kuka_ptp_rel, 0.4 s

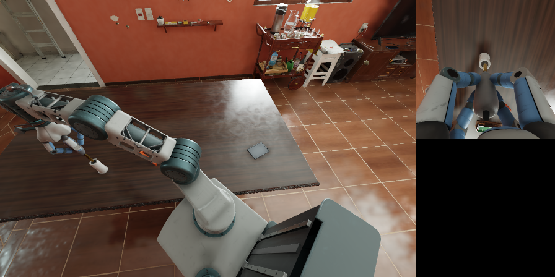R joints 7 -37 48 48 10 84 100, 677 214 236, 2 -1 -100, 16 -99 2, 27, tips 0 -24 156, 23 0 156, 0 22 156, -23 0 156. Torso joints 591. Base. Head -48 53. Camera -10 108 795, 40 -45 -80, -74 -67 0

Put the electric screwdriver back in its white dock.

PTP_REL {A1 5.74, A2 -6.55, A3 4.52, A4 2.89, A5 -4.61, A6 -7.37, A7 5.50}
GRIP(12.0)
